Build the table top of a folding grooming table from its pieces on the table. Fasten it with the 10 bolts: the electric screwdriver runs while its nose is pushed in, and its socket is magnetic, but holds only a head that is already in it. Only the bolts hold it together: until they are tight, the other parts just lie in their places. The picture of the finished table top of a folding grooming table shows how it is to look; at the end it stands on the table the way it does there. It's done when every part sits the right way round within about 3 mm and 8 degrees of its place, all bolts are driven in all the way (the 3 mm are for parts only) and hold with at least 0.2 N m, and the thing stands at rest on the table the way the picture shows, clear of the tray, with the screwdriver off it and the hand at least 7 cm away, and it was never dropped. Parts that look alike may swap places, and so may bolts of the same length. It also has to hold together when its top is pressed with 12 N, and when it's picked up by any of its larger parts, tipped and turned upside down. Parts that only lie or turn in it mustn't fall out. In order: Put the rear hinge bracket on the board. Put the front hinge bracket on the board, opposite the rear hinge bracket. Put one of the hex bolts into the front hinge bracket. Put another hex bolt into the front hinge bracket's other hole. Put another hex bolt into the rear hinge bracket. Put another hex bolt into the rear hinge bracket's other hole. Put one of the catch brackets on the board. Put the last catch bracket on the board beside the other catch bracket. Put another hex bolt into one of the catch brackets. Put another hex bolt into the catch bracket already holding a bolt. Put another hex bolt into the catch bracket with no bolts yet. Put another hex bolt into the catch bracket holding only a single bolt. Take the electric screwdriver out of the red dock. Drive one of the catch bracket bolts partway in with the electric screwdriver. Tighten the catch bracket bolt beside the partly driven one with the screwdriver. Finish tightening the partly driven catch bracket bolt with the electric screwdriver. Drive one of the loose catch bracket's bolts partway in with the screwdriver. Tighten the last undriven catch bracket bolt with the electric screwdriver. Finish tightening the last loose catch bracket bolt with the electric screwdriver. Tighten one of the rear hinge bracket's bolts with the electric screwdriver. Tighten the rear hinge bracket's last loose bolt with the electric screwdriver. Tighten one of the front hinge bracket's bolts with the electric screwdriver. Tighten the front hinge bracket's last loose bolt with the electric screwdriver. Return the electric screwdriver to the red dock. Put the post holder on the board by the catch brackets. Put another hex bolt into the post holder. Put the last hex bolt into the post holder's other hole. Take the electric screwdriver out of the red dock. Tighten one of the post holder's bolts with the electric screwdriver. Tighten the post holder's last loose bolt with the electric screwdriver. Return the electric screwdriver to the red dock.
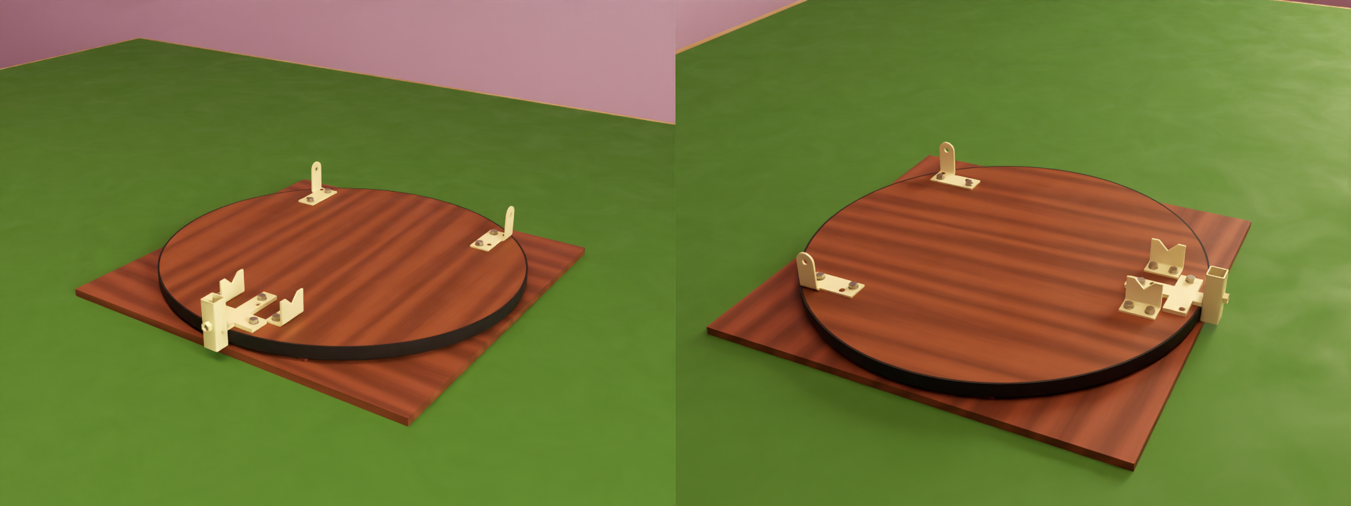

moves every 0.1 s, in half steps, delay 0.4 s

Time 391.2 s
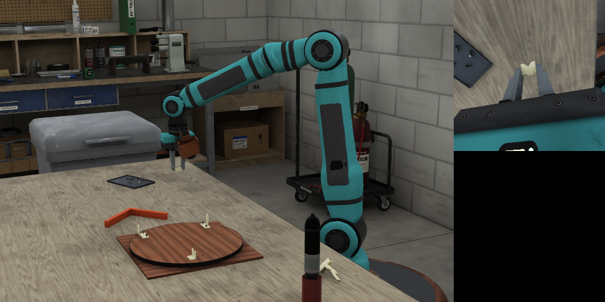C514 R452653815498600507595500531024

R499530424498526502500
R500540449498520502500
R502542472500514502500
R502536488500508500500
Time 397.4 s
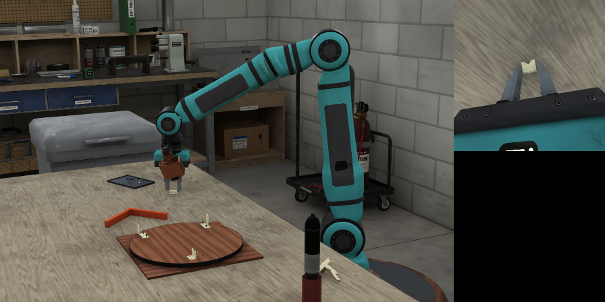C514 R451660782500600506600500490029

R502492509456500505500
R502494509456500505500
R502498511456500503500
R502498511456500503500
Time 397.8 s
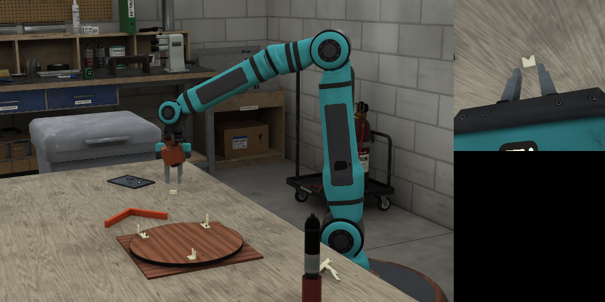C514 R451656784498599483600500490029

R502498511456500503500
R504498511456500505500
R504500511456500503500
R504502509456500503500
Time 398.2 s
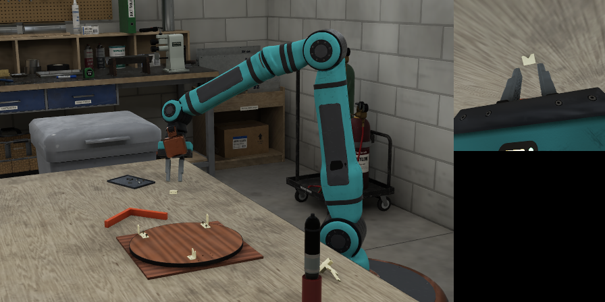C514 R451655785495590456600500490029

R503504505458500504500
R501510496469500504500
R500514488479500502500
R502510488490500500500
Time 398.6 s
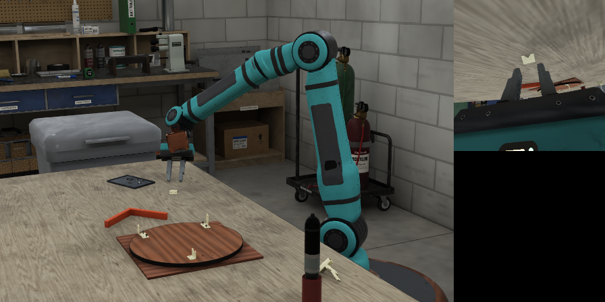C514 R452656788493574433600500490029

hold
hold
hold
hold
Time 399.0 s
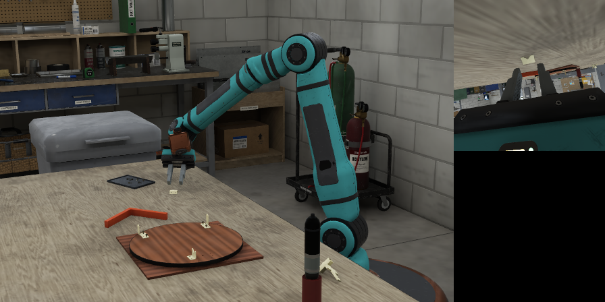C514 R452657788492559419600500490029

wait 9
R500498498
R500504490
R498512479
R497516473
R499514475
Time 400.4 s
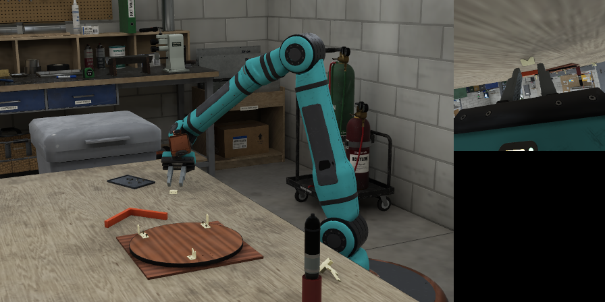C514 R452658787492556418600499490029

R501508484
hold
hold
R502496500500500502471
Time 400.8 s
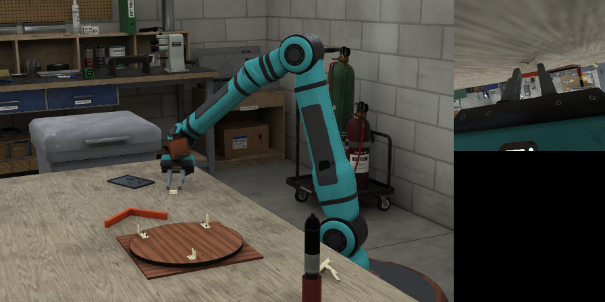C514 R451661783492556418600499490029

hold
hold
hold
hold
